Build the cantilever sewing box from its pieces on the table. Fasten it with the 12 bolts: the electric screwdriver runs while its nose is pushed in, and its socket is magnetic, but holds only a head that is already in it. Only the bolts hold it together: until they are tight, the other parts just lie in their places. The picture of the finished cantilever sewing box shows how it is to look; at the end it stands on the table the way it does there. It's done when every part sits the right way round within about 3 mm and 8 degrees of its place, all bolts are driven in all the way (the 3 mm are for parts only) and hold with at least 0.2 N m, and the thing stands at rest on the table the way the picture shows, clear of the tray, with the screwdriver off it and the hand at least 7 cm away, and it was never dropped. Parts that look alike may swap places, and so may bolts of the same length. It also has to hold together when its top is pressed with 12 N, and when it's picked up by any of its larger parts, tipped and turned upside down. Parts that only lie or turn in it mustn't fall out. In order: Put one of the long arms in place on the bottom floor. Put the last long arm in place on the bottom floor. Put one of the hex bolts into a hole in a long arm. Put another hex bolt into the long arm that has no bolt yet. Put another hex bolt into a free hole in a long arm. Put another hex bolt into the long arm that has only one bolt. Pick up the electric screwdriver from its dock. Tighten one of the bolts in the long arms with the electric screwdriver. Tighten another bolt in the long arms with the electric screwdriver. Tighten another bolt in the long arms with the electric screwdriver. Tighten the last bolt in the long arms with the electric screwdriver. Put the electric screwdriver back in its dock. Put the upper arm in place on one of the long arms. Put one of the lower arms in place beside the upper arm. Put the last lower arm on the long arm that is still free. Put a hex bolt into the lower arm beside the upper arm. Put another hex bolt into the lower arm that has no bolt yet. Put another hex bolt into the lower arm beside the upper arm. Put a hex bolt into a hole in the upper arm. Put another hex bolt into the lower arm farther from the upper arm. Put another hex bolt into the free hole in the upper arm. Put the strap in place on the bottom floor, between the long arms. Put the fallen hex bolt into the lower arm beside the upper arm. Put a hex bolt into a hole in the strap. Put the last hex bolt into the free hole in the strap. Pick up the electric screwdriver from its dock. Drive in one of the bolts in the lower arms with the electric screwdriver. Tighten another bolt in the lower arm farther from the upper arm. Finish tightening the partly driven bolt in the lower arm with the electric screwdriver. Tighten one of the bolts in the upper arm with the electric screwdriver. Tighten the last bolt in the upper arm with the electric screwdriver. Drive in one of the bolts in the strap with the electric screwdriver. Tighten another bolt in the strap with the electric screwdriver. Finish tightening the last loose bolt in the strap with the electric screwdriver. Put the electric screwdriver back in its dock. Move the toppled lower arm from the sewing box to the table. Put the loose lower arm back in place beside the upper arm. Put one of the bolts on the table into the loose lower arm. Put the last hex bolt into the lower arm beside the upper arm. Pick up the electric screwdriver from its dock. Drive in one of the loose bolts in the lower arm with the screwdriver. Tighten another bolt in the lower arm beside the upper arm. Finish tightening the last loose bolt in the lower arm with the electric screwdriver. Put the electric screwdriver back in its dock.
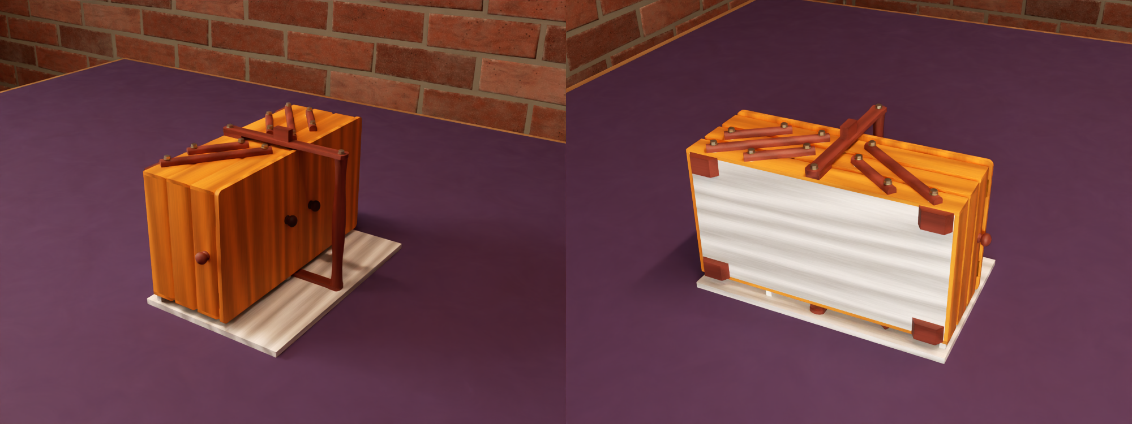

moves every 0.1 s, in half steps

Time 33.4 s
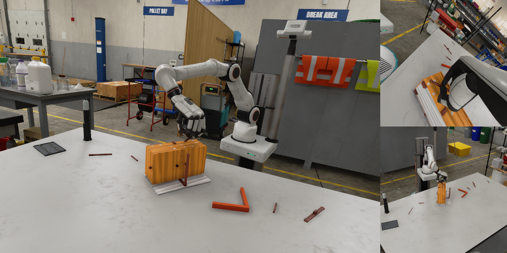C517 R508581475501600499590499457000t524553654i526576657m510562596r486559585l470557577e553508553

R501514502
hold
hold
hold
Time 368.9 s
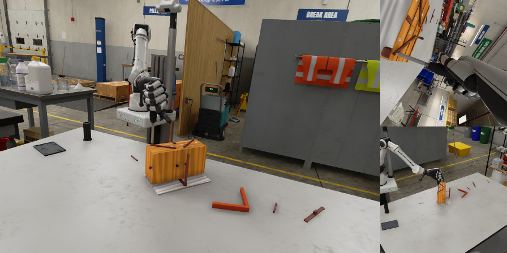C517 R463546443480531407597495477000t590637612i531555603m508551579r483553571l458561568e424467594

hold
R497492503500506500500t501499501i500501494
R495488505500514500500
R494486509500520500500
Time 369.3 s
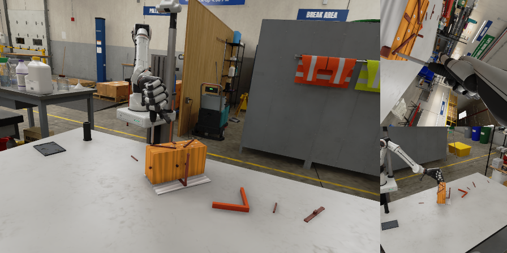C517 R462545443474530408596495471000t591636613i531555603m508551579r483553570l458561568e425467595

R491486510500524500500
R491490512502528501500
R491492512502528501500
R491492512502526501500
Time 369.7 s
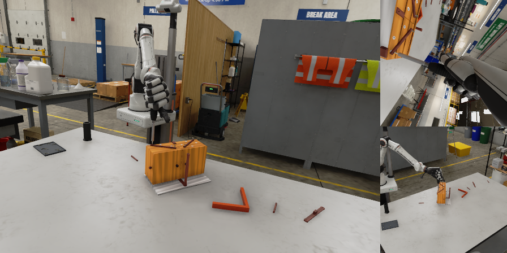C517 R459543445456531415588495453000t591636613i531555603m508551579r483553570l458561568e428466597

R491492512500526500500
R491492512500526500500
R494496509502520501500
R497496505
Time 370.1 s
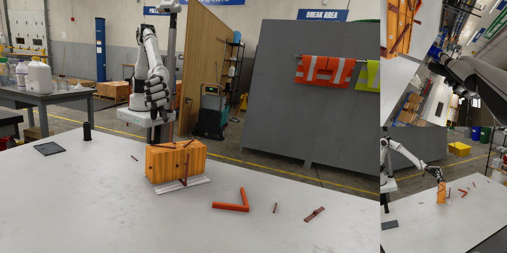C517 R457542447444531423580495440000t591636613i531555603m508551579r483553570l458561568e430466597

hold
hold
hold
hold
hold
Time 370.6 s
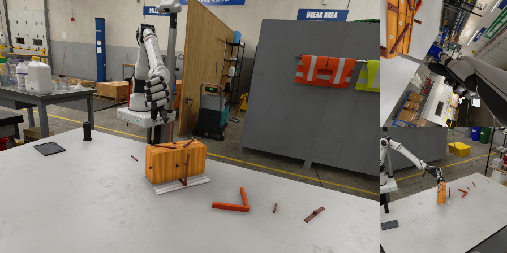C517 R457542447444530423580496440000t591636613i531555603m508551579r483553570l458561568e431466597

hold
hold
hold
hold
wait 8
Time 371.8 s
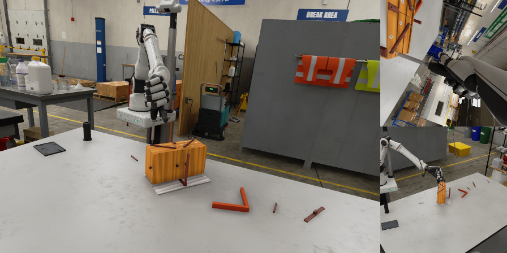C517 R457542447444530423580496440000t591636613i531555603m508551579r483553570l458561568e431466597

hold
R499500502
R498502501
R498504501
R498502501
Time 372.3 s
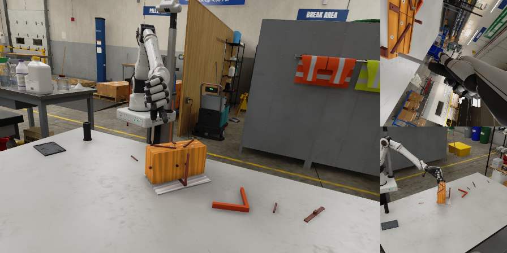C517 R457543447443530423580496440000t591636613i531555603m508551579r483553570l458561568e431467597

R499500502
R499498502
R499498502
hold
R500498500
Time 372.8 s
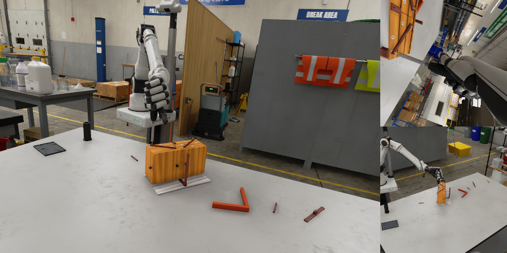C517 R457544446444530423580496440000t591636613i531555603m508551579r483553570l458561568e431467596

hold
R498498499
hold
hold
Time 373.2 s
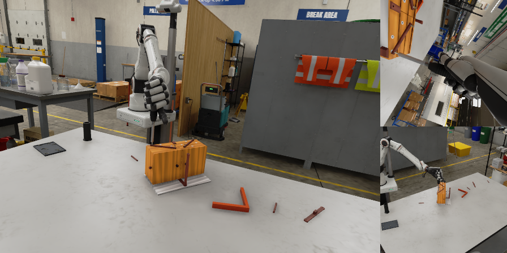C517 R457544446444530423580496440000t591636613i531555603m508551579r483553570l458561568e431467596

R499498504
hold
R499498504
hold
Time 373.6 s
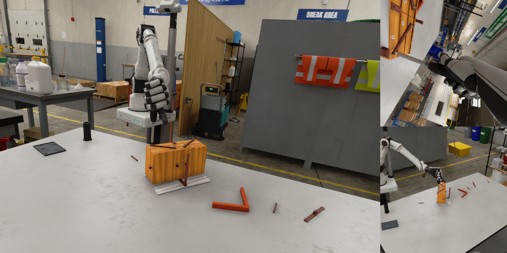C517 R457544446444530423580496440000t591636613i531555603m508551579r483553570l458561568e431467596

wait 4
R499498504
hold
R499500502
R499500502
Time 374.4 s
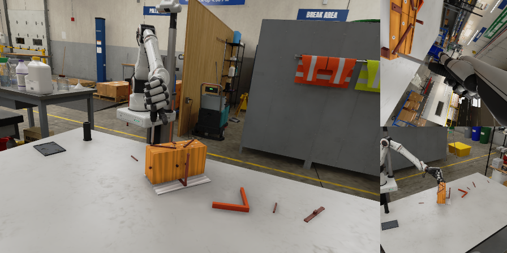C517 R457545446444530423580496440000t591636613i531555603m508551579r483553570l458561568e431467596

hold
R499500504
hold
hold
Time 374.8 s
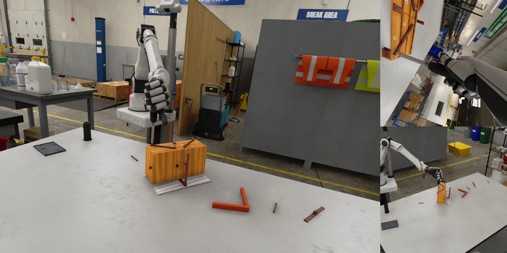C517 R457545446444530423580496440000t591636613i531555603m508551579r483553570l458561568e431467595

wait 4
R499498504
R498500506
R500500506
hold
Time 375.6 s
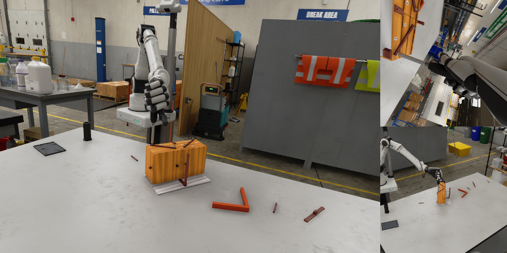C517 R457546447444530423580496440000t591636613i531555603m508551579r483553570l458561568e431467596

R499500502
R499500502
R501500504
R498498506
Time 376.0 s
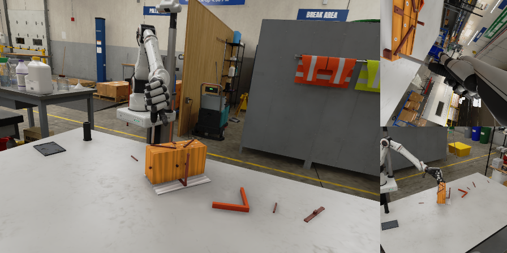C517 R457546447444531423580496440000t591636613i531555603m508551579r483553570l458561568e431467596

R497498505
R495498503
R496498501
R498498499
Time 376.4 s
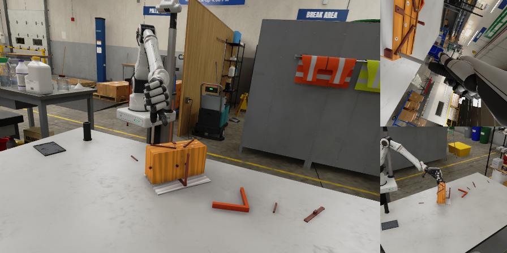C517 R456546447444531423580496440000t591636613i531555603m508551579r483553570l458561568e431467596

Rr500502497
R500498500
R502498501
R501498502
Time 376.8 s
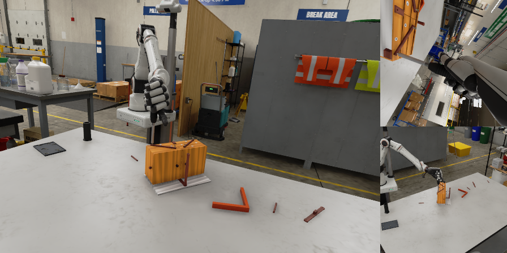C517 R457546446444531423580496440000t591636613i531555602m508551579r483553569l458561568e431467596

R501498504
R499498504i500501495
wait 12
R498500501
R498504501
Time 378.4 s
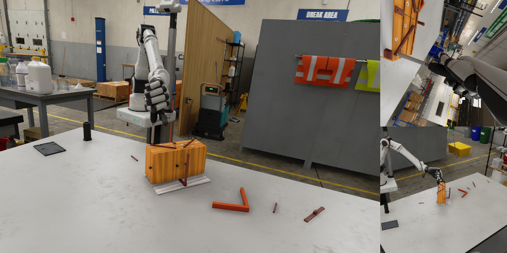C517 R457546447444531423580496440000t591636613i531555602m508551579r483553569l458561568e431467596

R496508499
R494512498m499503499
R495512497i501501494
R496510499
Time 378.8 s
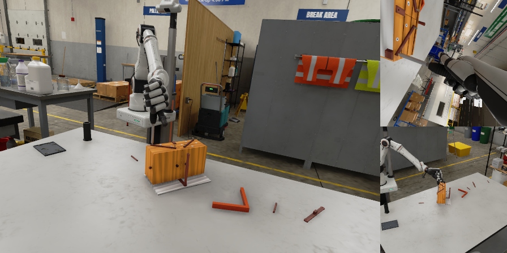C517 R456547446444532424580495440000t591637613i531554602m508551579r483553569l458561568e431468595

hold
R498508501
hold
hold
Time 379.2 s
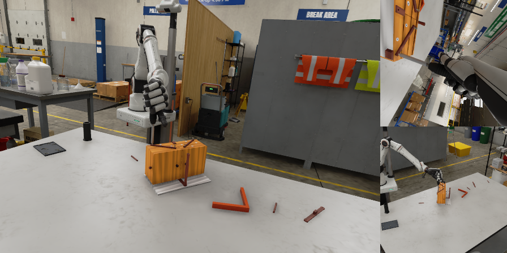C517 R456547446444533424580495440000t591637613i531554602m508551578r483553569l458561568e431468595

R499508502
hold
hold
R498508501
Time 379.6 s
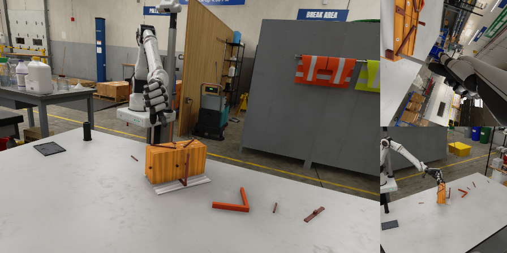C517 R456548446444533424580495440000t591637613i531554602m508551578r483553569l458561568e431468595

hold
hold
R499508502
hold
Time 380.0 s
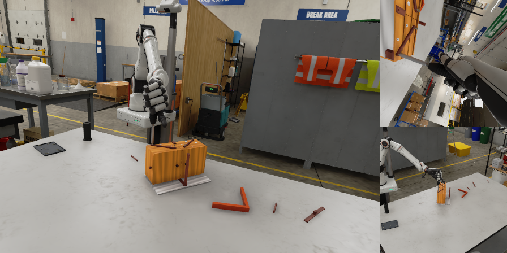C517 R456548446444533424580495440000t591637613i531554602m508551578r483553569l458561568e431468595

R498508501
R498508501
hold
hold
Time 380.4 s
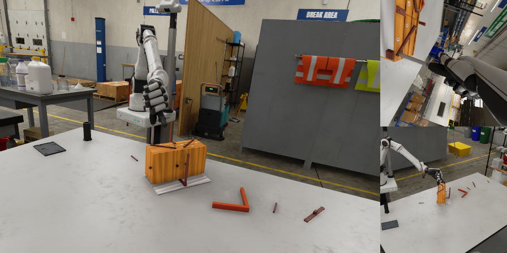C517 R456548446444533424580495440000t591637613i531554602m508551578r483553569l458561568e431468595

R499508502
hold
hold
hold
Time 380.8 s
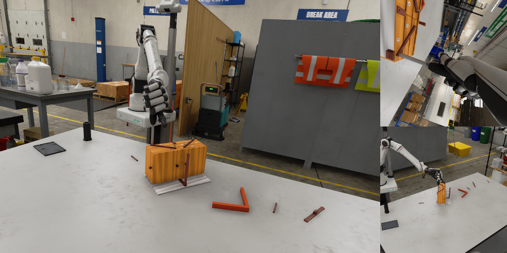C517 R456548446444533424580495440000t591637613i531554602m508551578r483553569l458561568e431468594

R499508504
hold
R498510501
hold
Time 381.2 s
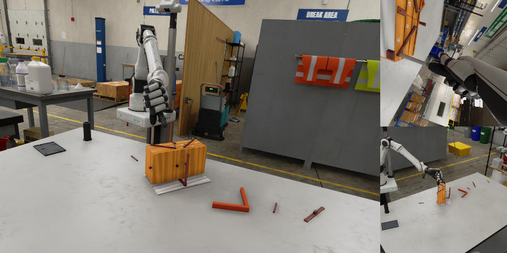C517 R456548446444533424580495440000t591637613i531554602m508551578r483553569l458561568e431468594

hold
hold
hold
hold
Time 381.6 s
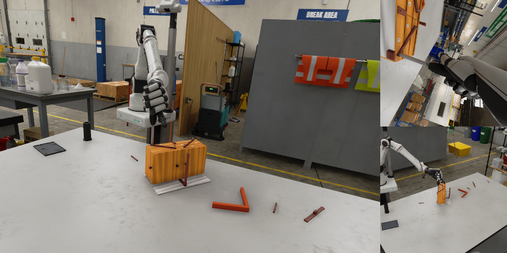C517 R456548446444533424580495440000t591637613i531554602m508551578r483553569l458561568e431468594

R499508502
hold
R499508502
hold
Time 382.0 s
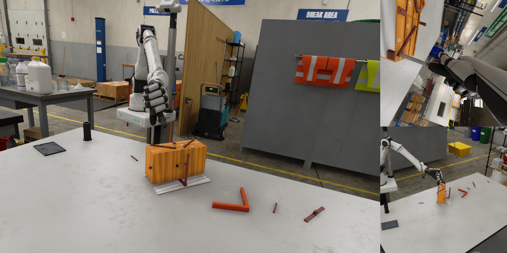C517 R456549446444533424580495440000t591637613i531554602m508551578r483553569l458561568e431468594

R499510502
hold
hold
Ri500501494
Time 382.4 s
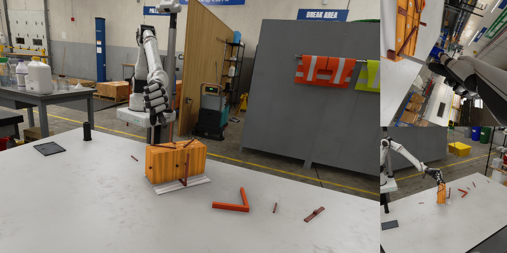C517 R456549446444533424580496440000t591636613i531554602m507551579r483553569l458561568e431468594

hold
hold
hold
hold
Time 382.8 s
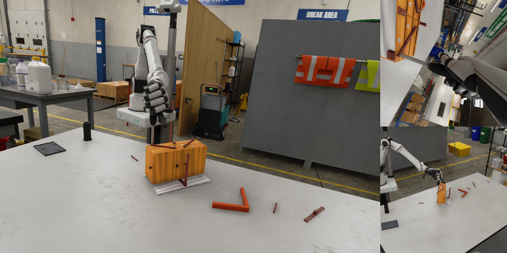C517 R456549446444533424580495440000t591637613i531554601m507551578r483553569l458561568e431468594

hold
hold
hold
R499504504
